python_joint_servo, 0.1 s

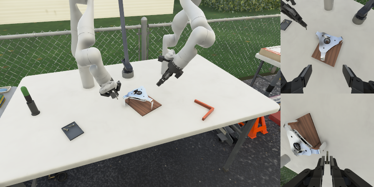R joints 17 35 17 101 -32 67 24, 424 -180 133, -30 33 -90, 7 -93 -36, 13. L joints 9 41 -7 74 -24 84 -53, 488 85 214, -38 -39 -84, -71 70 0, 76. Camera 1204 -267 679, -78 24 -58, 30 95 0
right.servo_j([0.302, 0.610, 0.295, 1.767, -0.558, 1.174, 0.418])
right.gripper.move(0.013)
left.servo_j([0.162, 0.720, -0.115, 1.284, -0.422, 1.463, -0.932])
left.gripper.move(0.076)

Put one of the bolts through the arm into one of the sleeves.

right.servo_j([0.514, 0.602, 0.487, 1.792, -0.647, 1.205, 0.188])
right.gripper.move(0.000)
left.servo_j([0.162, 0.720, -0.115, 1.285, -0.422, 1.462, -0.932])
